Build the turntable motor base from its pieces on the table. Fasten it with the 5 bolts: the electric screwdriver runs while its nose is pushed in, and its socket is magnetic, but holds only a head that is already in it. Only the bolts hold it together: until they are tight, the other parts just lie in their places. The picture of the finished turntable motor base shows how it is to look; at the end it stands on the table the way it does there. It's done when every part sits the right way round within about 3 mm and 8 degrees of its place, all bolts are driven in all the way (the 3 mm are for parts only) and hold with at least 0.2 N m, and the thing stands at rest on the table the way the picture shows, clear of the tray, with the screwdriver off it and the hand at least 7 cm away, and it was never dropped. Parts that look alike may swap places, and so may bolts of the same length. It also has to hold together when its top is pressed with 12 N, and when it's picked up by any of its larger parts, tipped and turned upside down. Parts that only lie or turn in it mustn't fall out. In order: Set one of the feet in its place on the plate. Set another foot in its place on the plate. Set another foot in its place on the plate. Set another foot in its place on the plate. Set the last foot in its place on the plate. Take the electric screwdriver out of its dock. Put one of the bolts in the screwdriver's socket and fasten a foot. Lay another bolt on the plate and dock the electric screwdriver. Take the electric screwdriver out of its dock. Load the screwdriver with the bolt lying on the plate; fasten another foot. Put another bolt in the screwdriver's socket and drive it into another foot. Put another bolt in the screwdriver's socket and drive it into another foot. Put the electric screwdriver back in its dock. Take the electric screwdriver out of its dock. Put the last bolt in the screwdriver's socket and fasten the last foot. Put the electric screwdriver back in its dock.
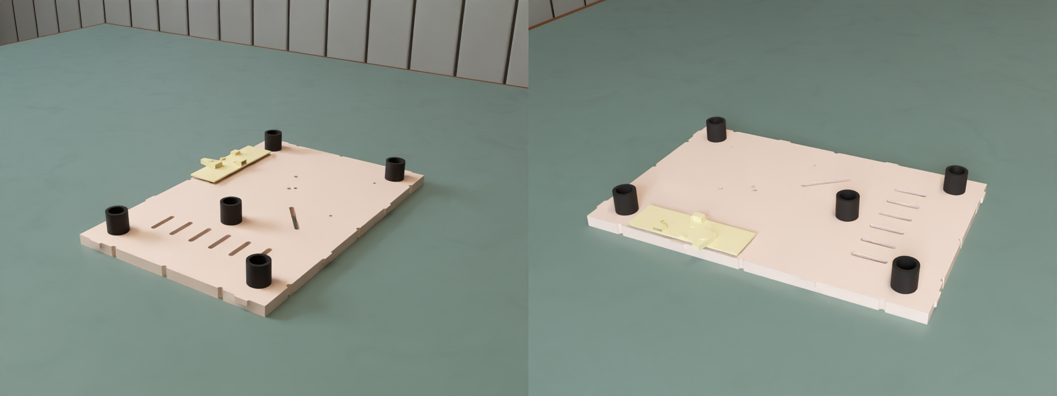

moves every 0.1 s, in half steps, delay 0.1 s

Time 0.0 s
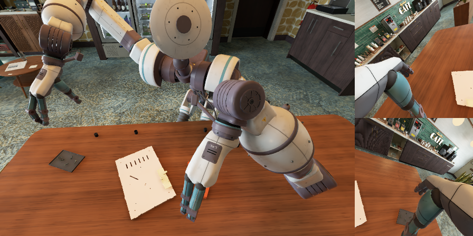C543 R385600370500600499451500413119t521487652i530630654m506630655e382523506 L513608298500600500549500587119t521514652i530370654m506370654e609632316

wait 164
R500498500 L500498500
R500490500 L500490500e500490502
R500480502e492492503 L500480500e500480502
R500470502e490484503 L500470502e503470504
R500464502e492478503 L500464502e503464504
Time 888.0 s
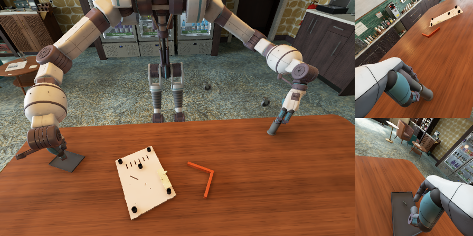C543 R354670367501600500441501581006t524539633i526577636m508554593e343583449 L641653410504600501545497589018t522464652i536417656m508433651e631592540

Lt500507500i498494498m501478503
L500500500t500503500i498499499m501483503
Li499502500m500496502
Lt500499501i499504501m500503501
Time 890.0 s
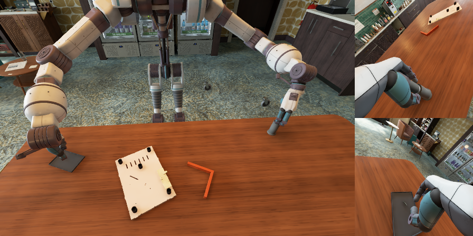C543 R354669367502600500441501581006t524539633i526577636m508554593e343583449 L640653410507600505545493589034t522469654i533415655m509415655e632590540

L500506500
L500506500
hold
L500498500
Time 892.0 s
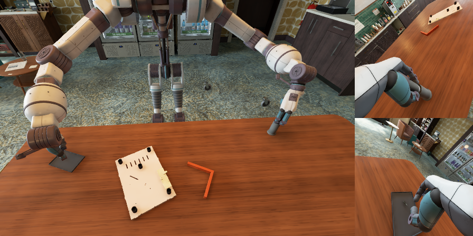C543 R354669367502600500441501581006t524539633i526577636m508554593e343583449 L639654410507600504545493589019t521463653i535422655m509425654e632591540

hold
hold
Lm499515493
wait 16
Li497522491
hold
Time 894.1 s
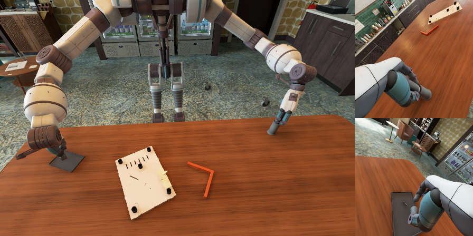C543 R354669367502600500441501581006t524539633i526577636m508554593e343583449 L639654410507600504545493589019t521463652i534422655m508425654e632591540

hold
hold
hold
hold
Li495522492
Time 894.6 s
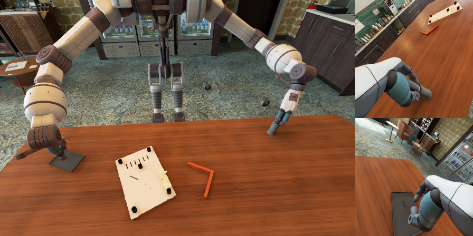C543 R354669367502600500441501581006t524539633i526577636m508554593e343583449 L639654410507600504545493589018t521462652i535422655m508425654e632591540

Lt506468488
hold
Li496523491
hold
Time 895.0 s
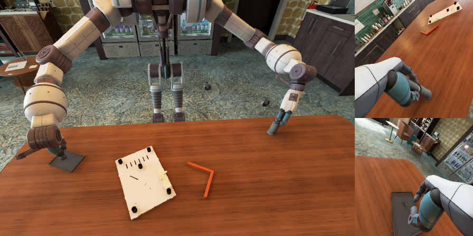C543 R354669367502600500441501581006t524539633i526577636m508554593e343583449 L639654410507600504545493589019t521462652i535422655m508425654e632591540

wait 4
L500492502
L500484502
L500468502
L500452500m500514494
L500432500
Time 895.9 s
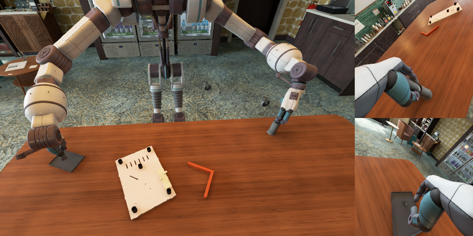C543 R354669367501600500441501581006t524539633i526577636m508554593e343583449 L640650410507600504545493589018t521463652i535422655m508425654e633588540

L500414500
L500400500i495523491
L498396500
L479408493502502500500
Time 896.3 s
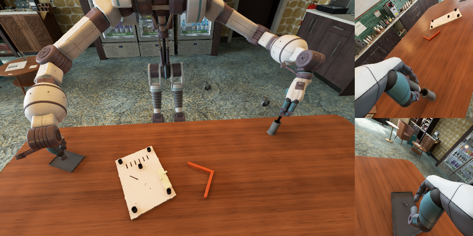C543 R354669367502600500441501581006t524539633i526577636m508554593e343583449 L640635410507600504545493589019t522463653i535422655m509425654e636583541

L453424481502506500500
L427450468500510502500
L411470460500512502500
L403486458500512500500m499513494
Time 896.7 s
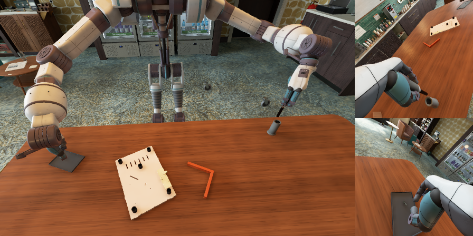C543 R354669367501600500441501581006t524539633i526577636m508554593e343583449 L632620407508600504548493587019t522463653i534422655m509425654e639577537

L401486456500512500500
L401488458500512502500
L403488458498512502500
L403490458498514502500i497524491
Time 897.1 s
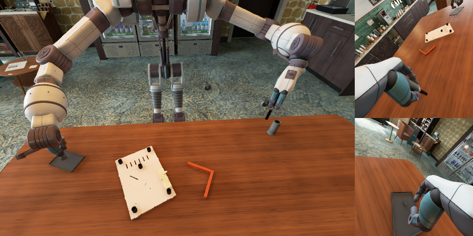C543 R354669367501600500441501581006t524539633i526577636m508554593e343583449 L609617398508600505556491582019t522463653i533422655m508426654e641573523

L401490458498514502500t504468488
L401488458498512502500
L401488460498512500500
L403486460500514500500
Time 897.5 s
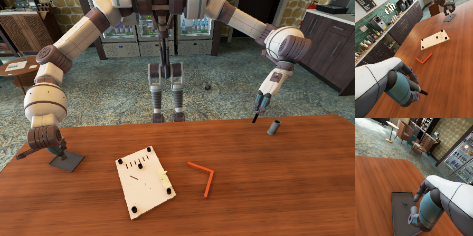C543 R354669367501600500441501581006t524539633i526577636m508554593e343583449 L590615390508600503563492577018t521463653i535422655m508425654e637581509

L403486458500514500500
L401486458498512502500
L401488458498512502500
L401488460498512500500
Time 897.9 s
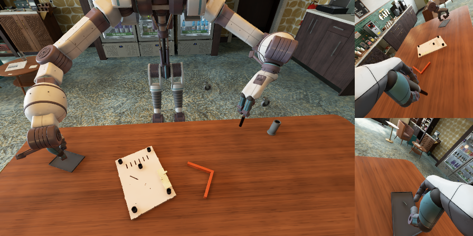C543 R354669367501600500441501581006t524539633i526577636m508554593e343583449 L570613381508600502570492571018t521463653i535422655m508425654e628590493

L401488458500514500500e443536415
L401488458500514500500
L403488458500512502500
L405488459498512500500
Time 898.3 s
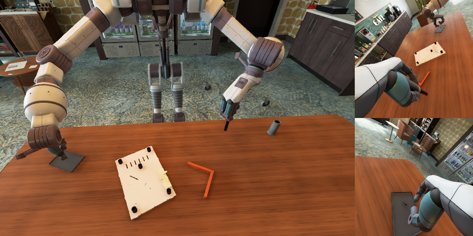C543 R354669367501600500441501581006t524539633i526577636m508554593e343583449 L550611373509600502576492564018t521463653i535422655m508425654e616595476

L405488459498512500500i495524490
L403486460498514500500
L399486460500512500500t506468488
L399486458500512500500
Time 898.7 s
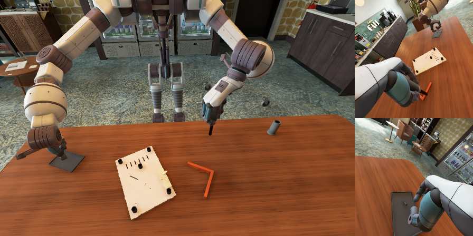C543 R354669367501600500441501581006t524539633i526577636m508554593e343583449 L530609365509600501582493557018t521463653i534422655m508425654e604597460

L401486458500512500500
L403486458498514502500
L405486459498514502500
L405486459498512500500
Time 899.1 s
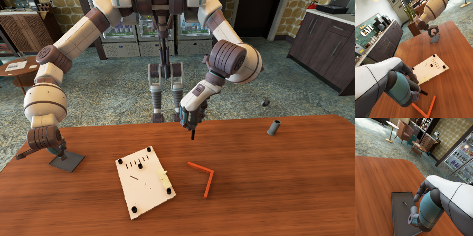C543 R354669367501600500441501581006t524539633i526577636m508554593e343583449 L510606356509600500587492549018t522463653i534422655m508426654e589597446

L403486458498512500500
L401488458498512500500
L403488458498512500500
L405486459498512500500
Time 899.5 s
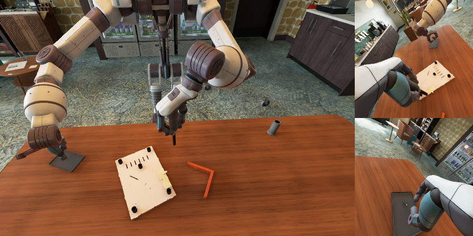C543 R354669367501600500441501581006t524539633i526577636m508554593e343583449 L493605349509600499590492543018t522463653i534422655m508426654e577594437

L407486461498512500500
L416488468500512500500
L431488472498510500500
L450490479498506502500t505468488
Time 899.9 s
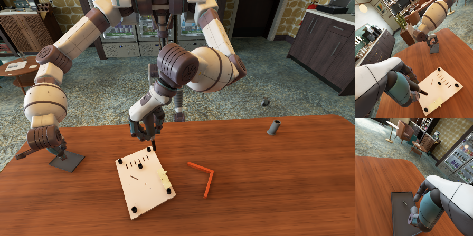C543 R354669367501600500441501581006t524539633i526577636m508554593e343583449 L474602341509600499593492535018t522463653i534422655m508426654e561589427

L468494487498504502500
L485498494
hold
L500496500
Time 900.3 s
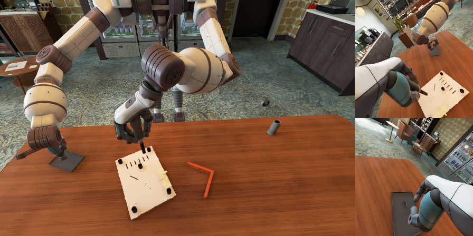C543 R354670367501600500441501581006t524539633i526577636m508554593e343583449 L466602338508600498595493531018t522463653i534422655m508426654e554587424

hold
hold
hold
hold
hold
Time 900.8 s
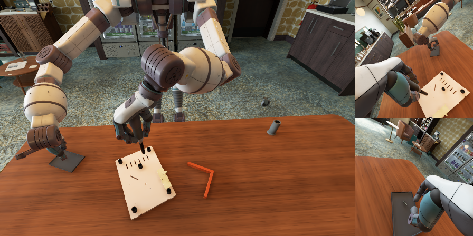C543 R354669367502600500441501581006t524539633i526577636m508554593e343583449 L466601338508600498595493531018t522463653i534422655m508426654e554587424

Li495525490m500512495
hold
Li496525490
hold
hold
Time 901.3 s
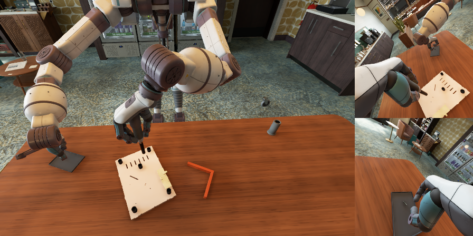C543 R354669367502600500441501581006t524539633i526577636m508554593e343583449 L466601338508600498595493531019t522463653i533422655m509426654e554587424

hold
hold
Lt504468488
hold
hold
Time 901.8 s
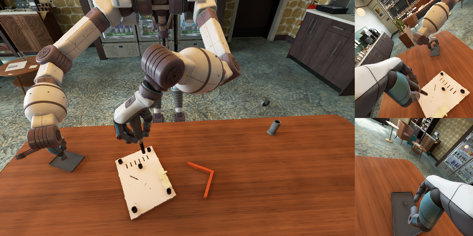C543 R354669367502600500441501581006t524539633i526577636m508554593e343583449 L466601338508600498595493531019t522463653i534422655m509426654e554587424

hold
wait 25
Li496526489
hold
hold
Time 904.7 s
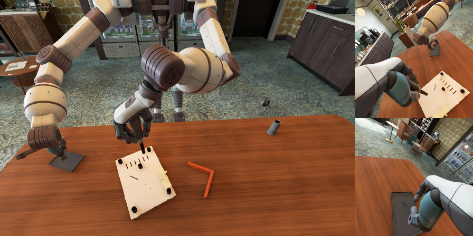C543 R354669367502600500441501581006t524539633i526577636m508554593e343583449 L466601338508600498595493531018t522463653i535423655m509426654e554587424

Lm499512495
hold
Lt506468488
Li493525489
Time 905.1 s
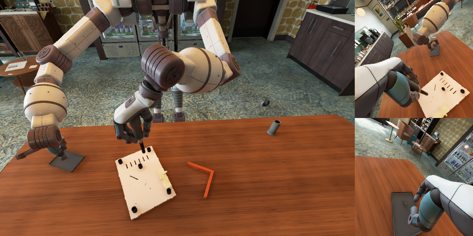C543 R354669367502600500441501581006t524539633i526577636m508554593e343583449 L466601338508600498595493531018t521463653i536424654m509425654e554587424

hold
hold
Li496525490
Lt506467488m500511495
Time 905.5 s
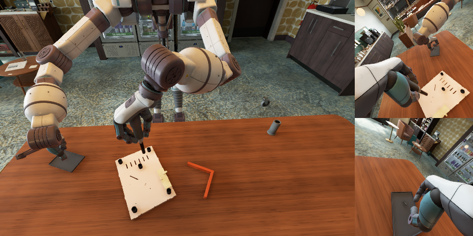C543 R354669367502600500441501581006t524539633i526577636m508554593e343583449 L466601338508600498595493531019t521464653i533423655m508426654e554587424

hold
hold
Lt505467488
hold
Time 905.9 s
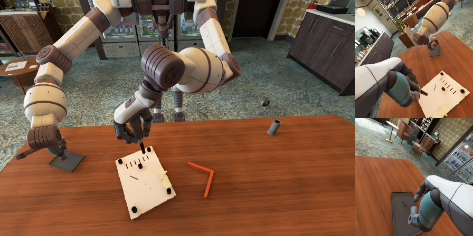C543 R354669367502600500441501581006t524539633i526577636m508554593e343583449 L466601338508600498595493531019t522463653i533422655m509426654e554587424

Lt504467488
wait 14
Lt504468488
hold
hold
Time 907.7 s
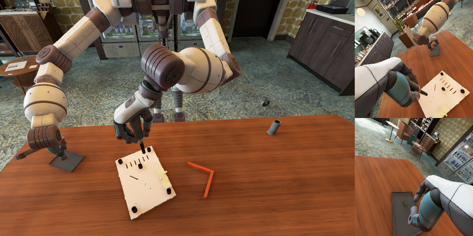C543 R354669367502600500441501581006t524539633i526577636m508554593e343583449 L466601338508600498595493531019t522464653i533422655m509426654e554587424

hold
hold
Lm500510495
hold
Lt503468488
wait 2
